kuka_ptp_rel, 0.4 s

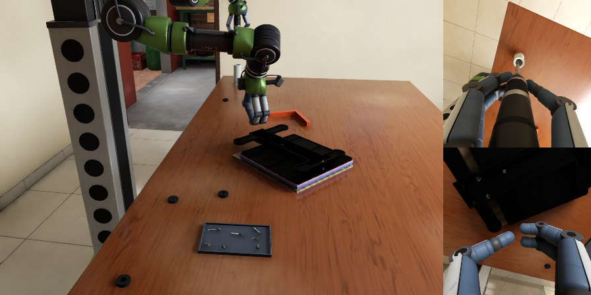R joints 3 -8 94 35 -99 69, 385 -178 126, 2 -5 -100, 33 -94 5, 7, tips 0 -13 129, 12 12 130, -12 12 130. L joints 64 19 82 33 -80 120, 364 681 253, -3 2 -100, 100 8 -2, 20, tips 0 20 144, 12 -16 146, -12 -17 146. Torso joints 812. Base. Camera 303 -1160 511, -1 91 -42, 100 1 -2

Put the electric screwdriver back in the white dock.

R: GRIP(7.3)
L: PTP_REL {A1 0.09, A2 -0.02, A3 -0.29, A4 0.07, A5 0.21, A6 -0.24}
L: GRIP(4.4)
